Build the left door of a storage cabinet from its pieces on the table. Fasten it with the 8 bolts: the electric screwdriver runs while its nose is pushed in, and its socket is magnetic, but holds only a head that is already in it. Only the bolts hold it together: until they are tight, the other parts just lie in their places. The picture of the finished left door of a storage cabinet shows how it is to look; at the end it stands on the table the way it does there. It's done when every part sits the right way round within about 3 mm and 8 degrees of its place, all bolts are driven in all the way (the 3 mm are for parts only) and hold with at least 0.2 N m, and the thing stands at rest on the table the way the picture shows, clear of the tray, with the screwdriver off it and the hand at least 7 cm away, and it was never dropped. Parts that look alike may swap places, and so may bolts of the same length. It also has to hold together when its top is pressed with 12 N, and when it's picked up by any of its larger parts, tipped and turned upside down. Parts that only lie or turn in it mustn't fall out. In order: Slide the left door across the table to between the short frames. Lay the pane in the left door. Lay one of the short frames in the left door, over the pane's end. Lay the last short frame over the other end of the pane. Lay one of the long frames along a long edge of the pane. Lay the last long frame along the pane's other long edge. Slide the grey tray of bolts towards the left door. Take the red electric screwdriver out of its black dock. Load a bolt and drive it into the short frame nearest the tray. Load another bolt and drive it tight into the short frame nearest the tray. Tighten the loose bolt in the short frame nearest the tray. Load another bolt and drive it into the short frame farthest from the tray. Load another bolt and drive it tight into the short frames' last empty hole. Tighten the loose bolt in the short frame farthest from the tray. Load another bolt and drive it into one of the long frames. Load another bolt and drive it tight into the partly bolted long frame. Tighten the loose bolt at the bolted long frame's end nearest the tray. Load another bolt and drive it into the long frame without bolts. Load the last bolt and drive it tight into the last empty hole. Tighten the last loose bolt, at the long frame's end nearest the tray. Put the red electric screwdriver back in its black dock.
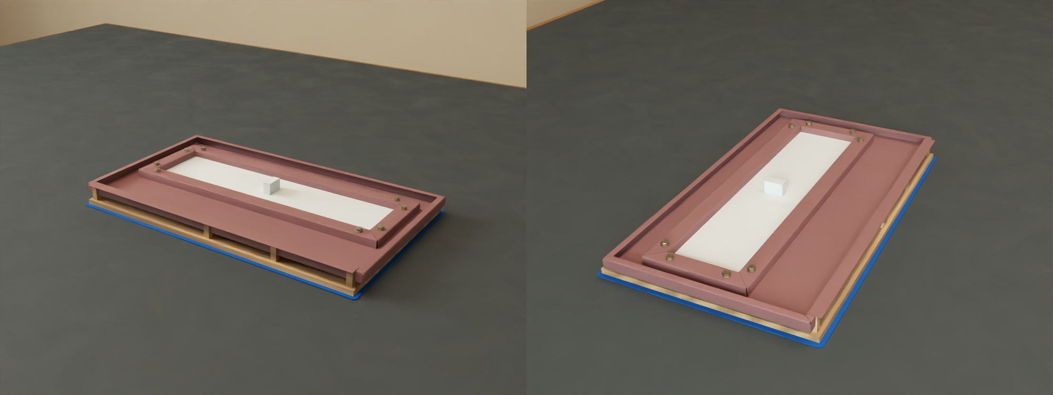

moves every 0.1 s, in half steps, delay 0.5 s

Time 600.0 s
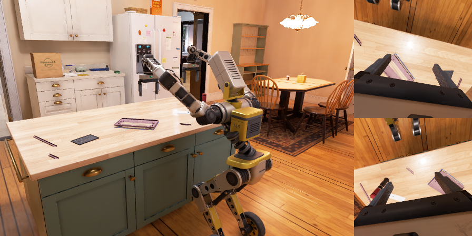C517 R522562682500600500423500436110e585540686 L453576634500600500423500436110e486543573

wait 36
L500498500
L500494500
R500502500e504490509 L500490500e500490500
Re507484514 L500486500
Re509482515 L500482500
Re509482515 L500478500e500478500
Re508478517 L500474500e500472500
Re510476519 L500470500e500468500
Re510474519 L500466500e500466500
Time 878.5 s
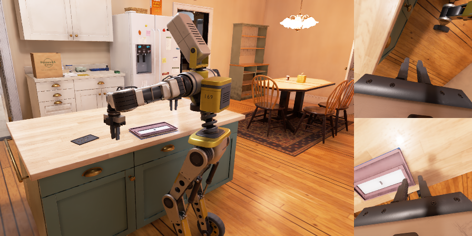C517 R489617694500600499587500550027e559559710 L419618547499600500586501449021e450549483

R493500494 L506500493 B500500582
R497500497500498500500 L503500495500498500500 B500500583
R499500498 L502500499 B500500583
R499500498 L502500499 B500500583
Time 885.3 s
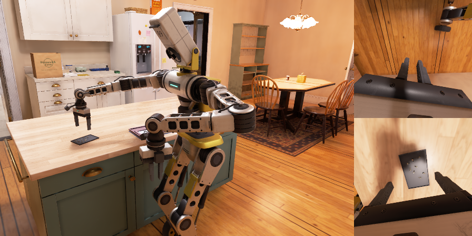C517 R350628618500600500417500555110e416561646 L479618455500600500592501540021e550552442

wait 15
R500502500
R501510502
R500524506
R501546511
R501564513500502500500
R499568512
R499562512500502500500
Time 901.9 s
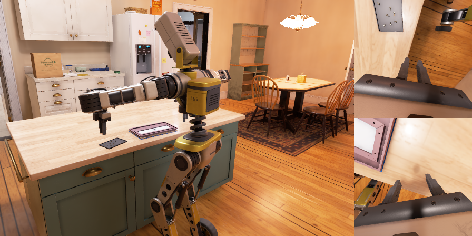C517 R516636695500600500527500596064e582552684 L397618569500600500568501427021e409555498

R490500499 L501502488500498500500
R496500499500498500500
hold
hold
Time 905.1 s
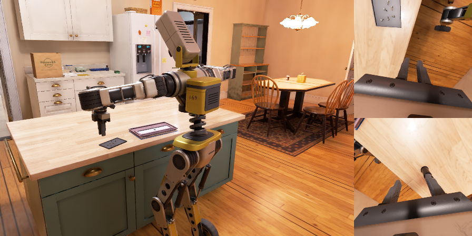C517 R545595738499600500481500598064e588544680 L397618563499600500571501430021e411552493

R505522512
R501518504
hold
hold
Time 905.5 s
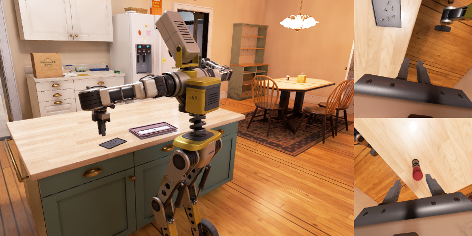C517 R555586750499600500470500595064e582546685 L397618564499600500571501430021e411552493

hold
hold
hold
hold
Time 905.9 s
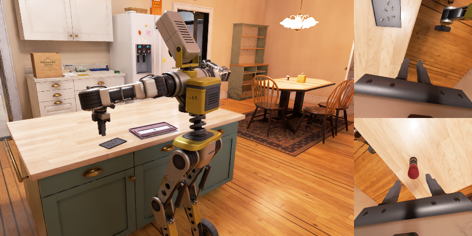C517 R557590753500600500468500595064e579548686 L397618564499600500571501430021e411552493

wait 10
R498504500
R496516499
R496530499
R496548499
R496560499
R498566501
R500564502
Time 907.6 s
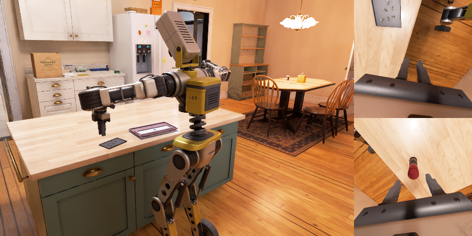C517 R556590753500600500468500595064e580548686 L397618564499600500571501430021e411552493

R501556502
R501544502
R500526500
R500512498
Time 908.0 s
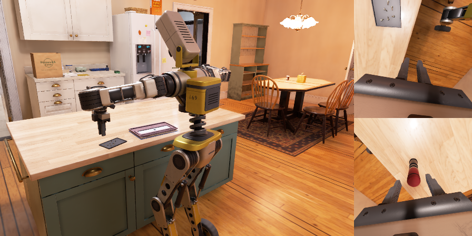C517 R556600753500600500468500595064e581549685 L397618564499600500571501430021e411552493

R500504500
hold
hold
R500500500500500500460
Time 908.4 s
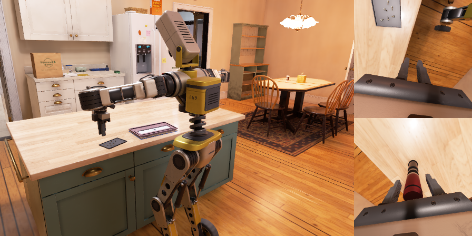C517 R556613753500600500468500595064e580552685 L397618564499600500571501430021e411552493

R500500500500500500460
R500500500500500500460
R500500500500500500465
hold
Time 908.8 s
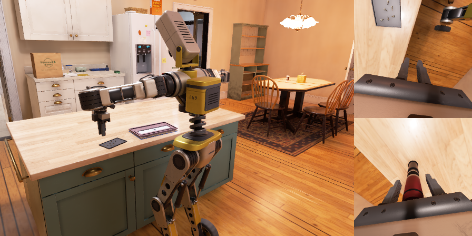C517 R556614753500600500468500595064e580552685 L397618563499600500571501430021e411552493

hold
hold
hold
hold
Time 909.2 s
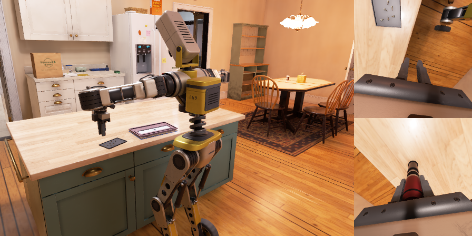C517 R556614753500600500468500595035e580552685 L397618563499600500571501430021e411552493

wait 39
R500498500 L500500502500498500488
R500492498 L501500511500490500500
R500478498 L502498523500478500500
R500458500 L502494542500458500500
R500440502 L502492558500442500500
R500428500 L502492573500430500500
R500422498 L502492579500422500500
R499422498 L504492582500418500500
R495426497500498500500 L504494582500418500500
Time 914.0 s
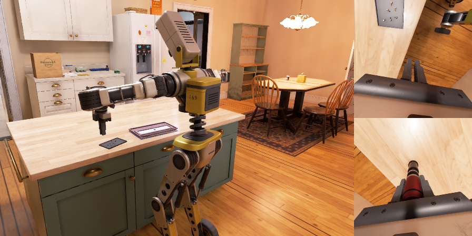C517 R556612753500600500468500595035e580551685 L398617566499600500577501436008e410552495

R488434491500494500500 L503492583500420500500e483506582
R475446477500488500500 L503490583502422500500
R457464460500478500500 L501490575502428500500
R441478448500472502500 L501492560500440500500
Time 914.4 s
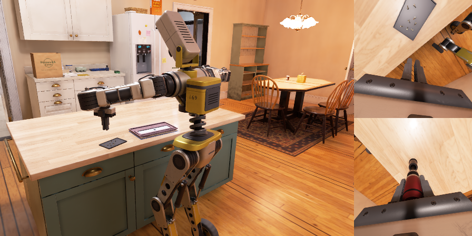C517 R556598753500600500468500595035e580549685 L398615581500600500598500482008e404556509

R429490440500466502500 L500496541500460500500
R424496435500464500500 L500498525500476502500
R421498430498462500500
R421498428498462501500e495496503 L501500502502498500500
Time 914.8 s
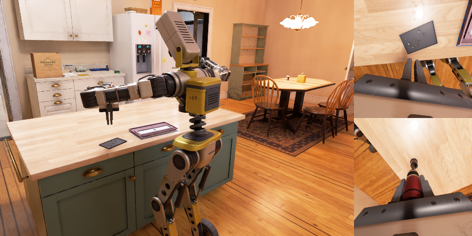C517 R553584750500600500463500593035e580547686 L399614600500600500591500542008e400558528

R422498426500462502500
R422500426500462502500
R421500428498462500500
R421500428498464500500
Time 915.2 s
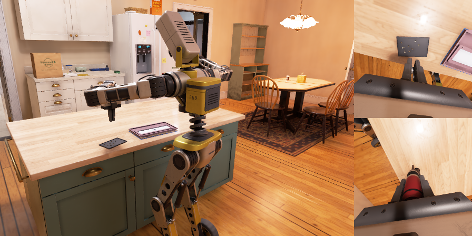C517 R538581738500600501442500581035e582546684 L399613610500600500572501569008e400559538

R419500428500464502500e456510520
R419502428500462502500
R419500428500462500500
R419500428498462500500e432506522
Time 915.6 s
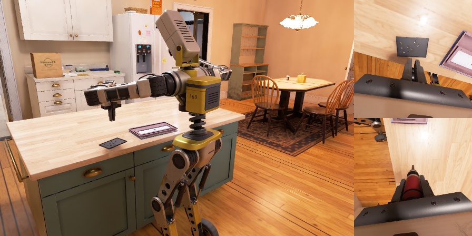C517 R521581722500600501421499561035e580547685 L399613610500600500571500570008e400558538

R419498430498462501500e433486520
R420498432500464502500e430476515
R421498430500464500500e425476512 L500498498
R421500428500462500500e420476506
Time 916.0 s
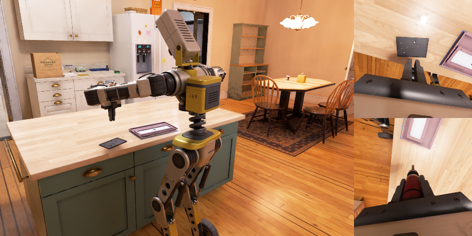C517 R504581706500600500407500536035e570550690 L399612610499600500571500570008e400558538

R421500430500462500500 Le500502500
R424500433500464502500e419480496
R433498437500468500500 Le500506502
R445492449500474502500e437478490
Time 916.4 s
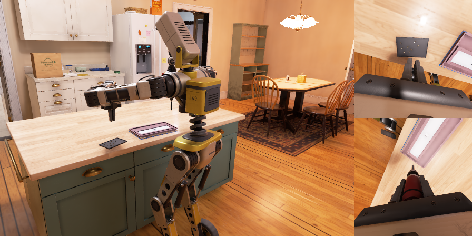C517 R486582690500600500400500508035e554549694 L399612610499600500571500570008e400559538

R464498464500482500500 Le500506500
R478496480500490502500e479490495
R492500492
hold
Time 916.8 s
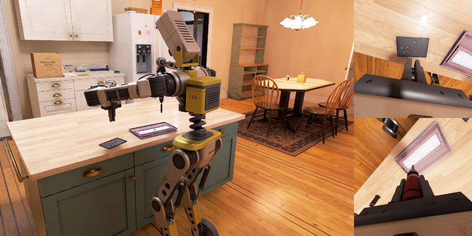C517 R469582675501600500402501479035e536545694 L399613610500600500571500570008e400558538

hold
hold
hold
hold
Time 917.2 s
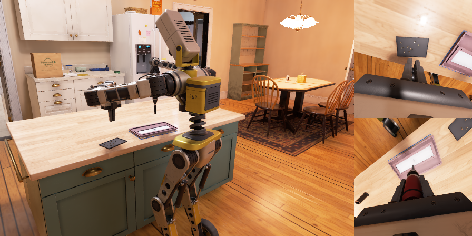C517 R460582666500600500406500465035e525543692 L399613610500600500571500570008e400559538

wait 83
L500506500
L500514502
L503530505500502500500
L504548507500504500500
L508564510500506500500
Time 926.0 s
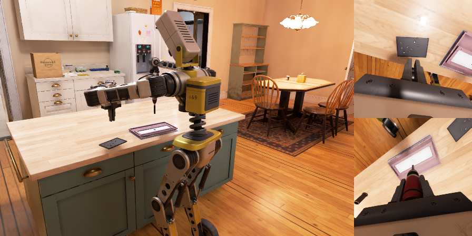C517 R459582666500600499406500465035e525542692 L399613610500600500571500570008e400559538

L507574512500506500500
L509572513500506500500
L508562510500504500500
L507546506
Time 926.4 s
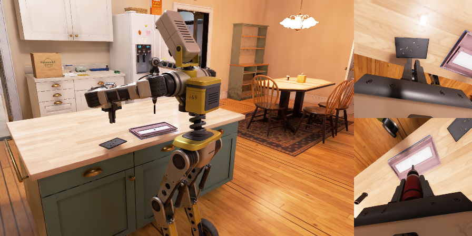C517 R459582666500600499406500465035e525542692 L399617611500600500572500569008e401560538

L503530503500502500500
L501516502
L500506500
hold
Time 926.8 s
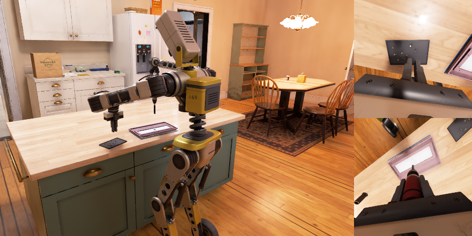C517 R459582666500600499406500465035e525542692 L401633614500600500575500566008e403567542

hold
hold
hold
hold
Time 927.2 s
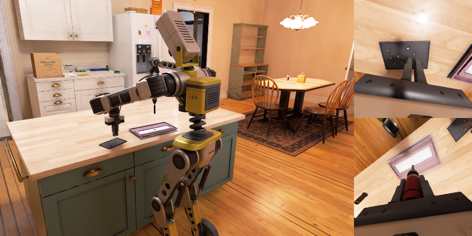C517 R459582666500600499406500465035e525542692 L402639614500600500576500565008e404570544

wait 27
L502508500
L502520500500496500500
L500534498500494500500
L500544500500492500500
L500538500
L500526502502498500500
L500514500
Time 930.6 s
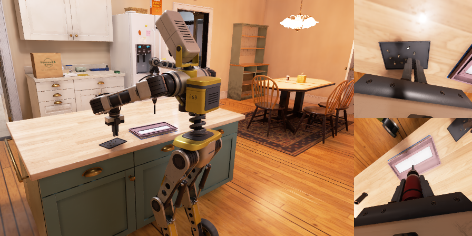C517 R459582666500600499406500465035e525542692 L402639614500600500576500565008e404571544

L500508500
hold
hold
L500506500500500500492
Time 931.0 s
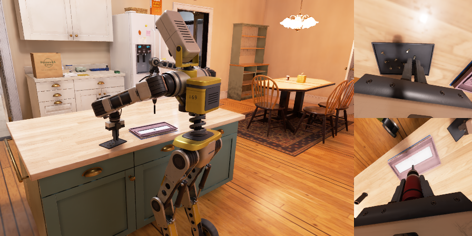C517 R459582666500600499406500465035e525542692 L402648614500600499573500569008e406574545

hold
R500498500
hold
hold
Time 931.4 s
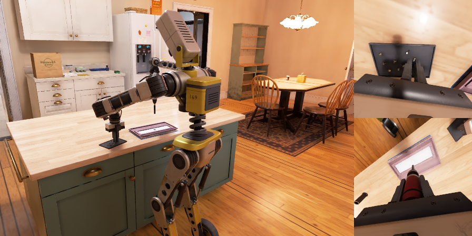C517 R459582666500600499406500465035e525542692 L402649614500600500572500569008e406575545

hold
hold
hold
hold
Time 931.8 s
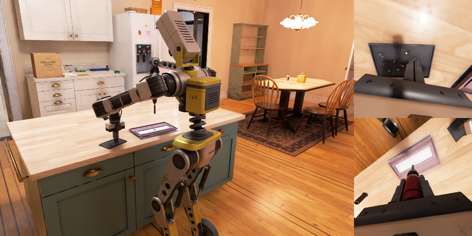C517 R460582666500600499406500465035e525542692 L402649615500600500572500569002e406575545

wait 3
R495500497500496502500 L499502496
R486504488497492503500 L499496496
R471510476492486506500 L499486498500504500500
R454516461486478513500 L498474500505512497500
R439524449483470518500 L498472500510524492500
R429530438482464522500 L497478497517538490500
R424532433481460526500 L497486495522548487500
R424532433482460530500 L498490493528556489500
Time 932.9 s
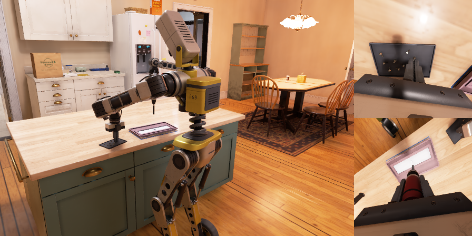C517 R457583664498600498408497461035e524543692 L402649614500600500573500569002e406575544

R424532435483462533500 L498492493534560490500
R422532433485462533500 L498494493535560492500
R426530435488464532500 L496496493536560495500
R436526444490470530500 L496494493540558498500
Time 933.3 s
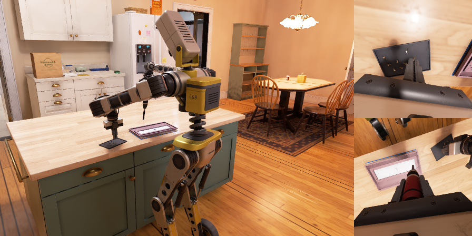C517 R443589653486598483422479442035e517549690 L401643614507599509586490550002e405573540

R451518456494478525500 L496492493543556503500
R468510471496486517500 L498492491544554505500
R481504485498492510500 L496492491544550507500
R493502494 L496492493540544506500
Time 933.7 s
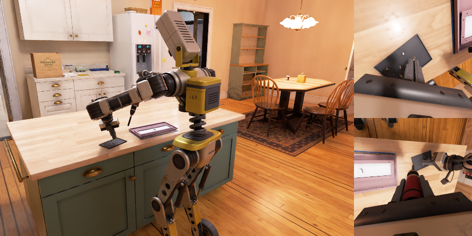C517 R426597638472589465449455426035e509558685 L401642612522594527597477504002e405573530

L497494495531534506500
R502498500498500501500 L501496496521522505500
L500498498512512503500
hold
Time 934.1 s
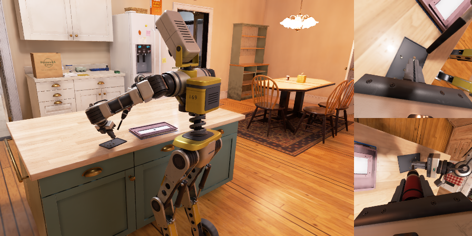C517 R417601630464582456469445422035e504565680 L400640610535583544589485457002e406575523

hold
hold
hold
hold
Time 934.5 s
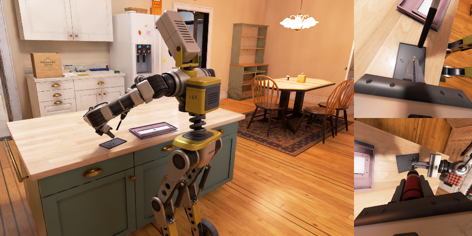C517 R417601629463582455470444423035e503566679 L399639609542574552578500437002e408578520

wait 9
L502496500
L505490503
L509480506
L512474509
L512476509
L509482506
